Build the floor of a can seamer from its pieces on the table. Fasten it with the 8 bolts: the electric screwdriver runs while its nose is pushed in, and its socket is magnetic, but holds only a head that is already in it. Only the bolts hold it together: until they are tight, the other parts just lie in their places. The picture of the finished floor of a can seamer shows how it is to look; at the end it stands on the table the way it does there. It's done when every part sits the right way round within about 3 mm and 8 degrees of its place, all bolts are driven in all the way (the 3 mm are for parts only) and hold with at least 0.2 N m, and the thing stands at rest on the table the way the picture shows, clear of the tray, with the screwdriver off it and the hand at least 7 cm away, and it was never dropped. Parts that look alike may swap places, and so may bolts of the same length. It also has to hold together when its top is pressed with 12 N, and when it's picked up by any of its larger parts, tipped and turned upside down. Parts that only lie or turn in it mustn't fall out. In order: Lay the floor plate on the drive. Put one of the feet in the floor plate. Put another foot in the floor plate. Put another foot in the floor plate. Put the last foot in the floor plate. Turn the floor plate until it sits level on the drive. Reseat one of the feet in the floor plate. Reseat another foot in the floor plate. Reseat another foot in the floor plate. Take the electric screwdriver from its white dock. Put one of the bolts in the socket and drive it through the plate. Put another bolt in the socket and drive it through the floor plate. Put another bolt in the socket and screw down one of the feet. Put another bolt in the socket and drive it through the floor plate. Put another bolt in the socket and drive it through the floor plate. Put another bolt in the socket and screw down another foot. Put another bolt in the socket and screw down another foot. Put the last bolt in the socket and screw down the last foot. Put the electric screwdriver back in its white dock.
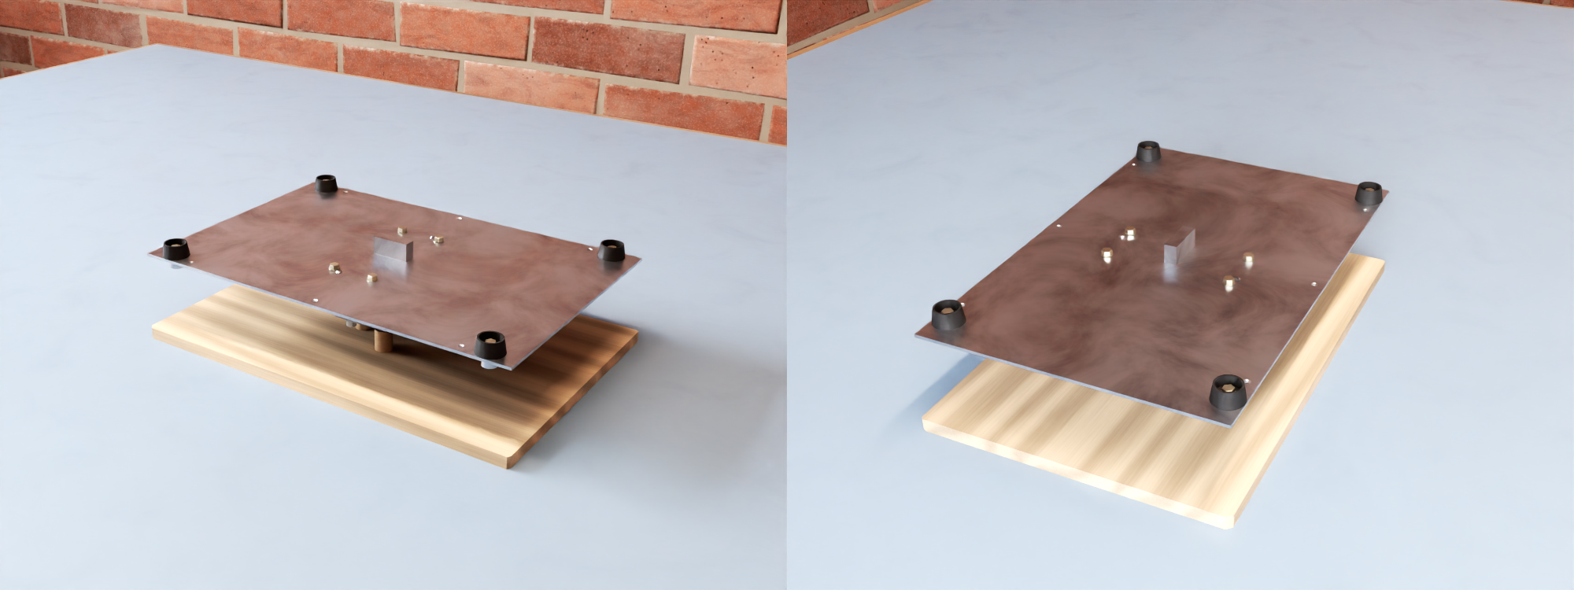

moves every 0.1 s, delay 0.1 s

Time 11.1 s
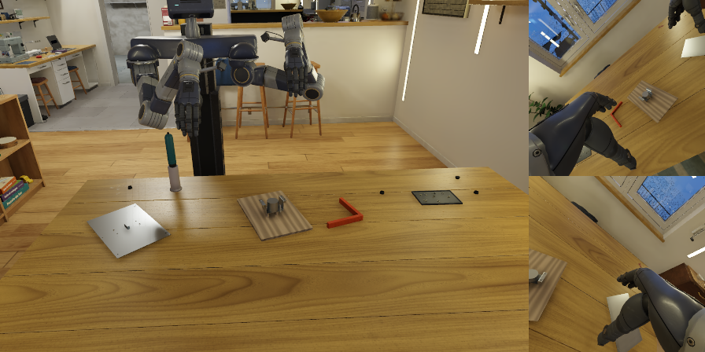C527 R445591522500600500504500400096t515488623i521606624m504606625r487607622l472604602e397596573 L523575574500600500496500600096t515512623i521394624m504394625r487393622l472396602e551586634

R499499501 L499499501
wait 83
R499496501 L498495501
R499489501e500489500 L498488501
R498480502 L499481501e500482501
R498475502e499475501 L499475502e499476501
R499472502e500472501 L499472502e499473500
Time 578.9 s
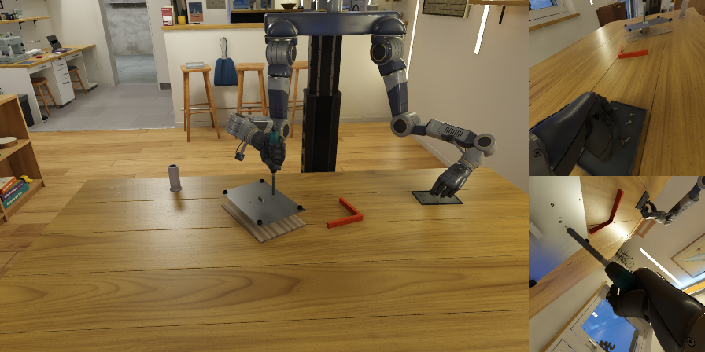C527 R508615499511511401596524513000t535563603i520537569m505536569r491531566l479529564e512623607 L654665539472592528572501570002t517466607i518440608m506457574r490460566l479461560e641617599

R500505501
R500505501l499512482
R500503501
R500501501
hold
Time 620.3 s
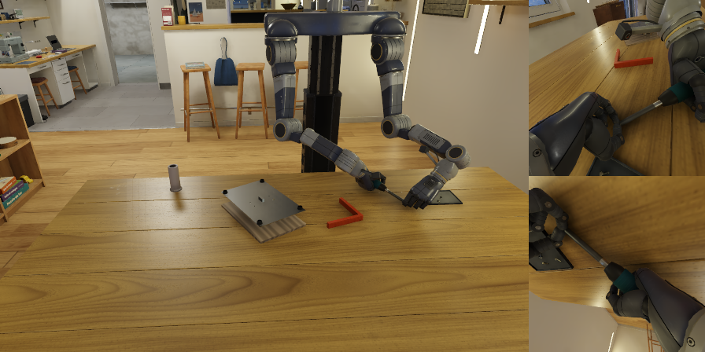C527 R613659566580502560497600501000t535563603i520537569m505536569r491531566l479529564e522620595 L626671529472592529572501569000t518461606i520448608m506455563r490457556l478458551e632620600

Lt500506502i499494501m500500501r500500501
Lt500507501i499492501m500501505r500500503l500500503
Lt499507502i498492501m500500506r500502506l501502505
L499501501t499506501i498493500m500500506r500501503l501503504
Rl498512485 Lt499505502m500500505r500503504l501502504
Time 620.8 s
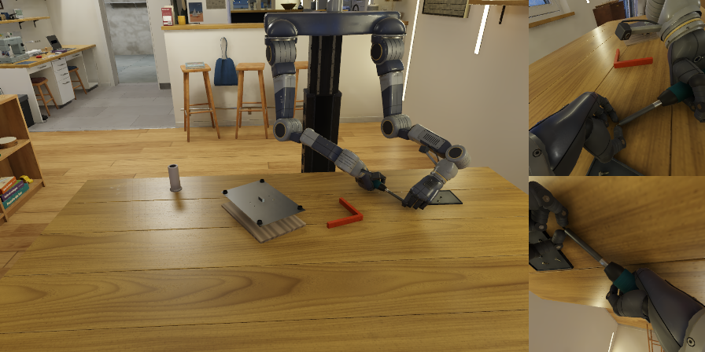C527 R613659566580502560497600501000t535563603i520537569m505536569r491531566l479529564e522620595 L626671529472592529573501569004t518467606i518440607m506455568r490458560l478459555e632620600

L499500501t500501501i500500501m500501506r500501505l500501504
L500493501t500495499i501507498m500501502r500501503l500500502
R499498502 L501487502499498499500t501488495i503513494m500501498r500499499l500499499
R496495504 L503484502497490496500t502483491i504517490r500500497l501499497
R493490507501501500500 L506486503495482492500t501488494i502511495m500500497r500500497
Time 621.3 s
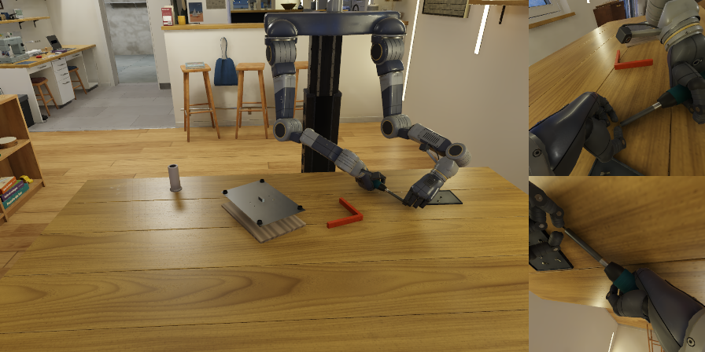C527 R613659566580502560497600502000t535563603i520537569m505536569r491531566l479529564e521620596 L626667529472592527570500571000t518461603i520447604m507456571r490459563l478460557e631621603

R493480507i501507488 L507491504494474489500t499505504i498493505m500500502r500500502l500500502
R491473503503503499500l499512484 L509496505494468487500t499506503m500501503r500500504l500500502
R483471493511511498500 L510498504496466487500t499506503
R475472485518518497500r499511485 L511498503498466489500m500500502l500500501
R470474481520522497500 L510499502499466490500
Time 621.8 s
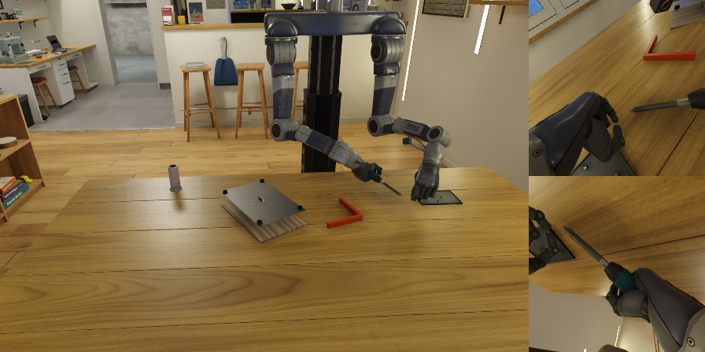C527 R607647565587493549500599514000t535563603i520537569m505536569r491531566l479529564e517623603 L632664530484599507523497597000t517465606i518441608m507457573r490460566l479460558e621625624

R468475480521523497500 L510499502500465491500
R466476480520522496500 L511498502501464493500l500501501
R465476479519522496500 L512498502501464495500
R465477479518521496500 L512499502501464496500
R464478479516520497500 L512499502502463497500
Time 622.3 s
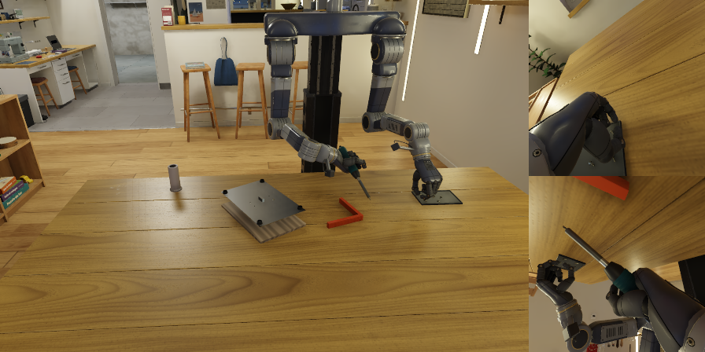C527 R589633552597477503519586546000t535563603i520537569m505536569r491531566l479529564e515624615 L639664531495600501457497590002t517465607i518441608m507457574r490460566l478461560e620625630

R463479480515520497500 L513499502502463498500
R463480480514520497500 L513499502501463499500
R463482480513519497500 L513499502501463499500
R463482479512518496500 L513499502501463500500
R463483479511518496500 L512499502501464500500
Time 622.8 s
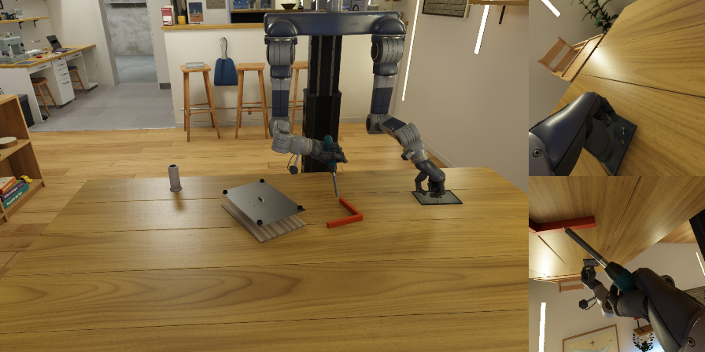C527 R568623539589476461544570556000t535563603i520537569m505536569r491531566l479529564e516625620 L646663531497600500409497542002t517465607i518441608m507457574r490460566l478461560e622625619

R462484480510517497500l498512485 L513499502501464500500
R461484480510517497500 L512498502500464500500
R461485479509517497500 L512498502500466500500
R461486479509516496500 L509499502500473500500
R460487479509516496500 L506499502500481500500
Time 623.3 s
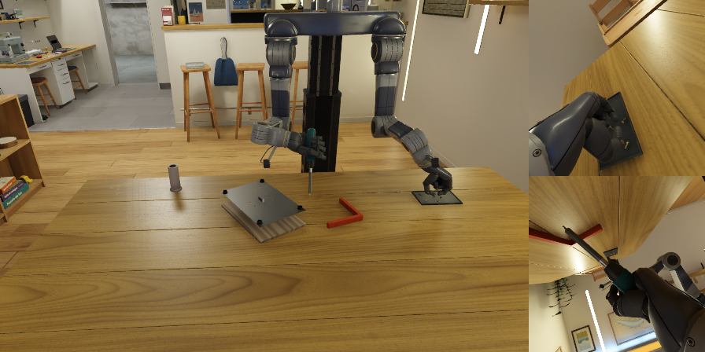C527 R546615526570481431566556551000t535563603i520537569m505536569r491531566l479529564e515625618 L653663531497600498402497478002t517465607i518441608m507457574r490460566l478461560e623622604

R460487479508516496500 L503499502500490500500
R460488480508516496500 L501499501
R459490480508516496500
R458492480507516496500
R458493480507516496500
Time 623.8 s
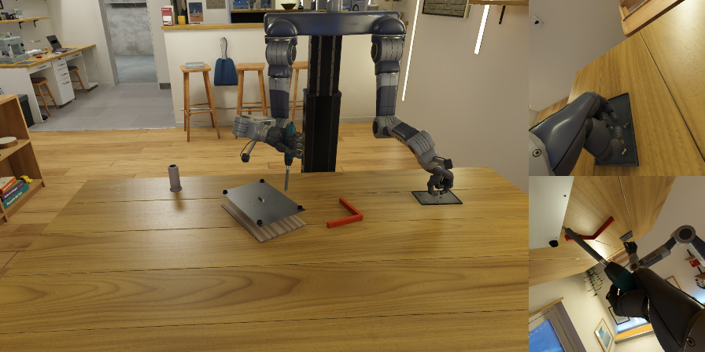C527 R522609513544488411583542536000t535563603i520537569m505536569r491531565l479529564e513624611 L654663532497600498406497466002t517465607i518441608m507457574r490460566l478461560e623621602

R459493480508516495500
R458494480509516495500
R458496481509516495500
R458498482509518495500
R461501483509518495500
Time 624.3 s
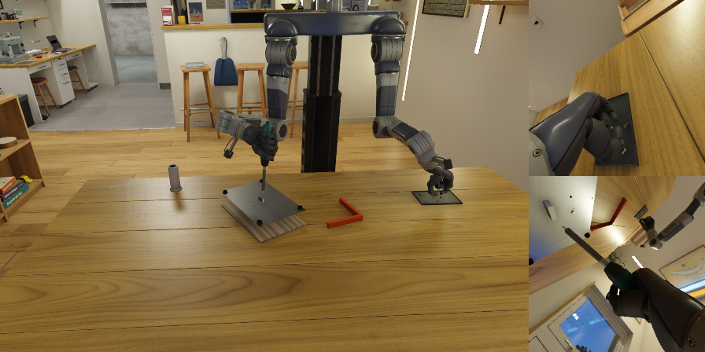C527 R498607501515500401594530515000t535563603i520537569m505536569r491531565l479529564e508622603 L654663532497600498406497466002t517465607i518441608m507457574r490460566l478461560e623621602

R468507486509516495500
R478511491507512496500
R490510497504507499500
R498507500
hold
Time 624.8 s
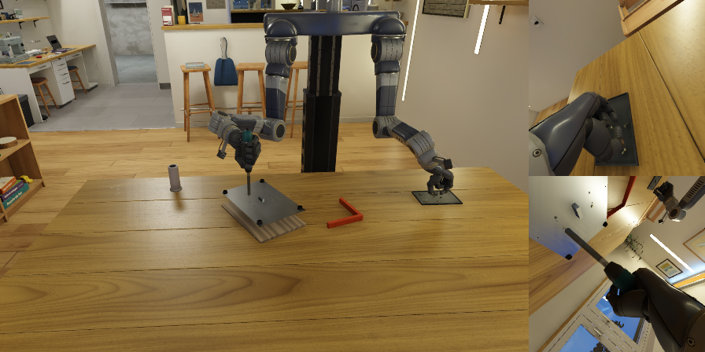C527 R484612495494511401597523497000t535563603i520537569m505536569r491531565l479529564e507622602 L654663532497600498406497466002t517465607i518441608m507457574r490460566l478461560e623621602

hold
hold
R500499502501500499500
hold
Rl498511484
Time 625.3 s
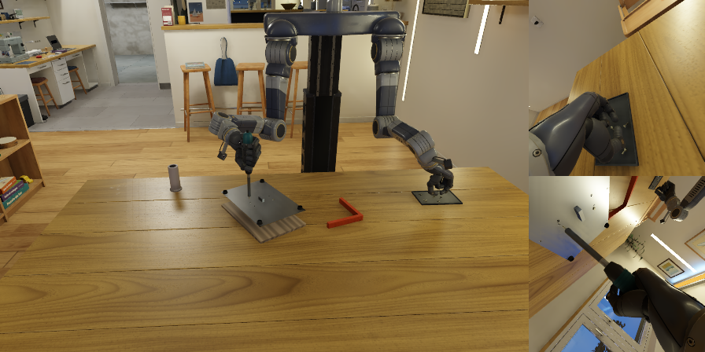C527 R484613495494511401597522497000t535563603i520537569m505536569r491531565l479529564e507622602 L654663532497600498406497466002t517465607i518441608m507457574r490460566l478461560e623621602

Ri500507488
hold
hold
hold
Rl499512485
Ri501507488
hold
hold
Rr498511485
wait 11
Rr499511486
hold
hold
hold
hold
R501499501l498512485
R502502501
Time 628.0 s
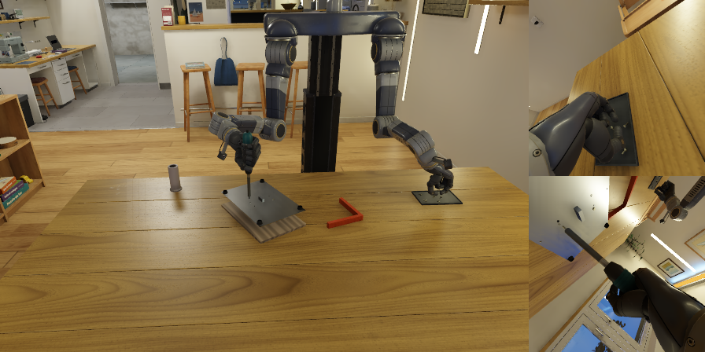C527 R484613495494511401597522497000t535563603i520537569m505536569r491531565l479529564e507622602 L654663532497600498406497466002t517465607i518441608m507457574r490460566l478461560e623621602

R502505501
R502505501
R501504501
R501504501
R500504501
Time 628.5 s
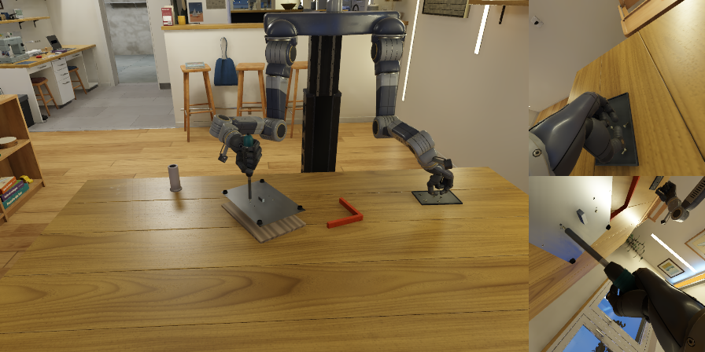C527 R485616495494511401597522497000t535563603i520537569m505536569r491531565l479529564e508622603 L654663532497600498406497466002t517465607i518441608m507457574r490460566l478461560e623621602

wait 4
R501499501
hold
hold
Rr499511485
hold
hold
hold
R500500501
hold
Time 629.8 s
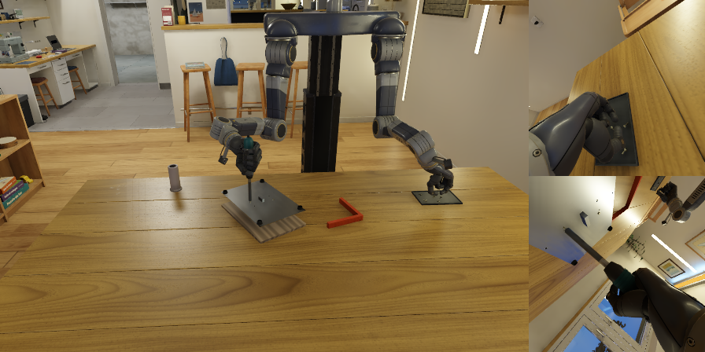C527 R485617495494511401597522497000t535563603i520537569m505536569r491531565l479529564e508622603 L654663532497600498406497466002t517465607i518441608m507457574r490460566l478461560e623621602

R500501501
hold
hold
R501500501
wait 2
Rl499512485
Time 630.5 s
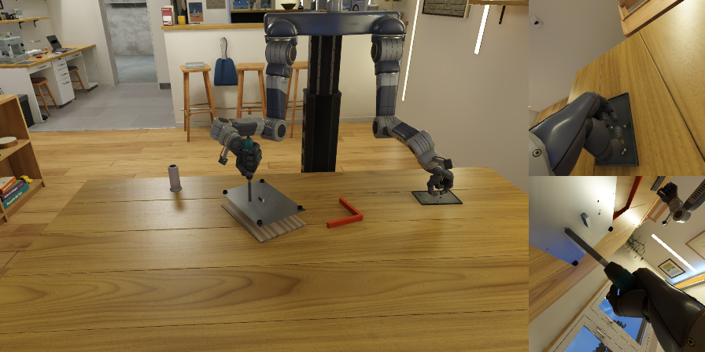C527 R485618495494512401597522497000t535563603i520537569m505536569r491531565l479529564e508622603 L654663532497600498406497466002t517465607i518441608m507457574r490460566l478461560e623621602

hold
Ri501507488
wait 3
R500500502
R500501502
R500503503l498512485
R500504503
R500505503
R500505502
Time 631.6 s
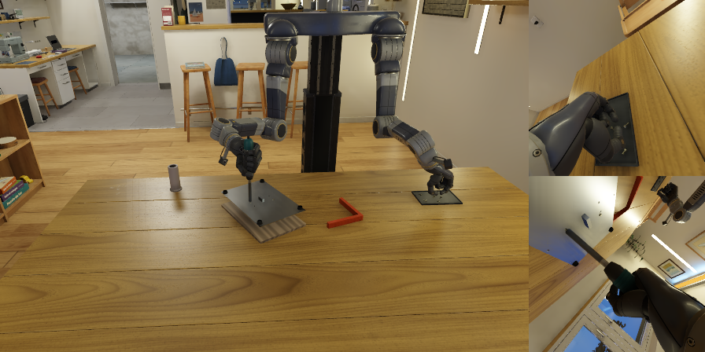C527 R485618495494511401597522497000t535563603i520537569m505536569r491531565l479529564e508622603 L654663532497600498406497466002t517465607i518441608m507457574r490460566l478461560e623621602

R500505502
hold
hold
hold
hold
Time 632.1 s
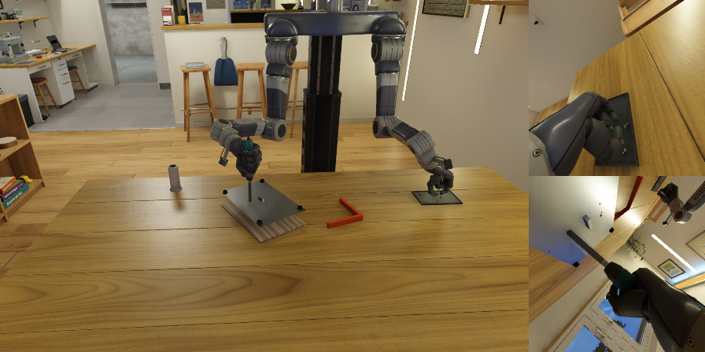C527 R485619495494511401597522497000t535563603i520537569m505536569r491531565l479529564e508622603 L654663532497600498406497466002t517465607i518441608m507457574r490460566l478461560e623621602

Rm501505484
hold
hold
hold
hold
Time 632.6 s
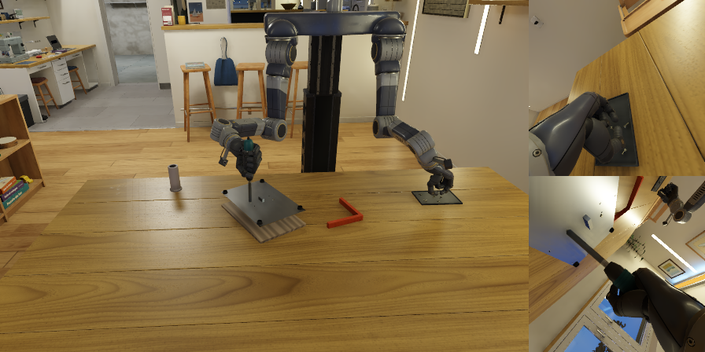C527 R485619495494511401597522497000t535563603i520537569m506536569r491531565l479529564e508622603 L654663532497600498406497466002t517465607i518441608m507457574r490460566l478461560e623621602

hold
hold
hold
hold
Rm501506485
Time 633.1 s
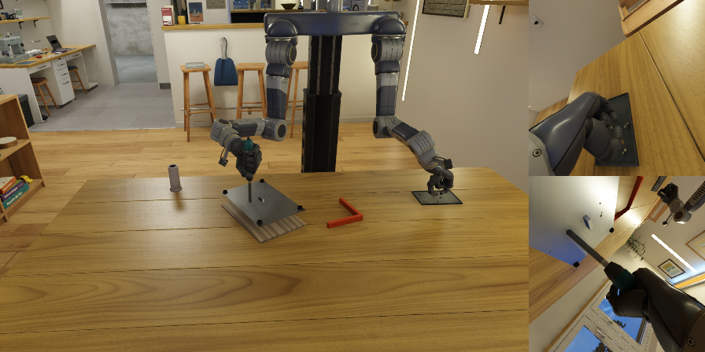C527 R485619495494511401597522497000t535563603i520537569m506536569r491531565l479529564e508622603 L654663532497600498406497466002t517465607i518441608m507457574r490460566l478461560e623621602

hold
hold
hold
hold
R501504503m500506485
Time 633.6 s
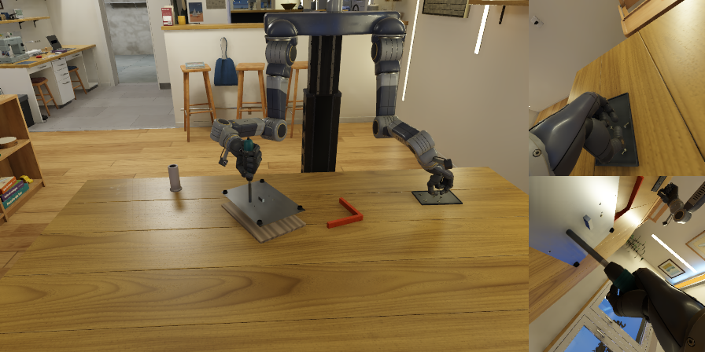C527 R485619495494511401597522497000t535563603i520537569m506536569r491531565l479529564e508622604 L654663532497600498406497466002t517465607i518441608m507457574r490460566l478461560e623621602

hold
R500504502
R500504502
Rr498511486
hold
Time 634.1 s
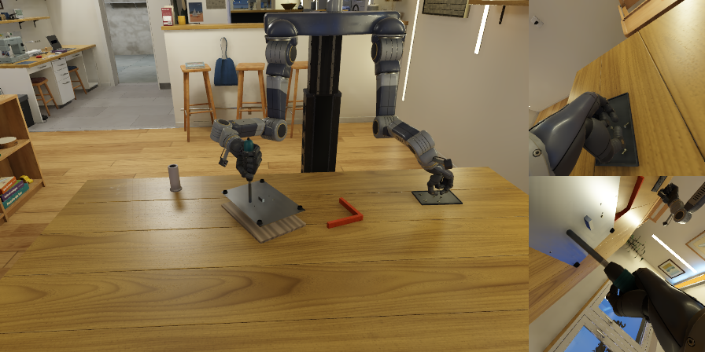C527 R485619495494511401597522497000t535563603i520537569m505536569r491531565l479529564e508622604 L654663532497600498406497466002t517465607i518441608m507457574r490460566l478461560e623621602

R500504502
R500504502
R499504503i501506487r499510485
hold
Rr500510484l499510484
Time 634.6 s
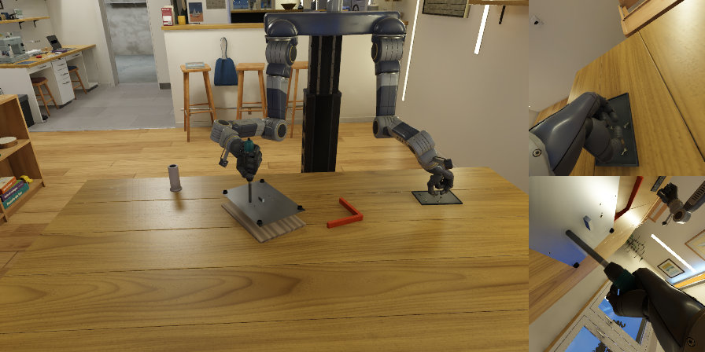C527 R485620495494511401598522497000t535564603i520538569m505536569r490532566l478531564e508622604 L654663532497600498406497466002t517465607i518441608m507457574r490460566l478461560e623621602

R500505503
hold
hold
Rl499510483
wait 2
Rr499510484
hold
R499501502
R499497501i502506487r500510483
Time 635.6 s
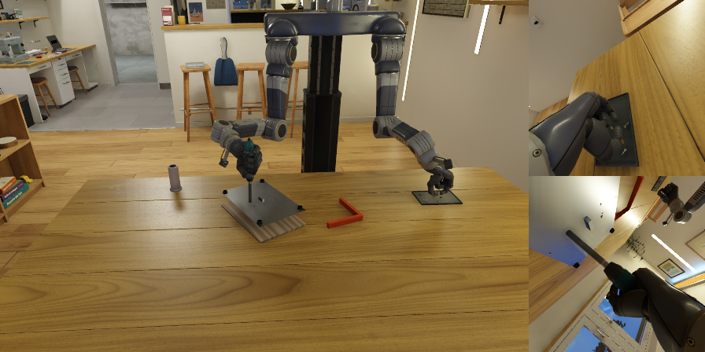C527 R485620495494511401598522496000t535564603i520538569m505536569r491532566l478530564e508622604 L654663532497600498406497466002t517465607i518441608m507457574r490460566l478461560e623621602

R499497501
hold
Ri501506487l499511483
hold
hold
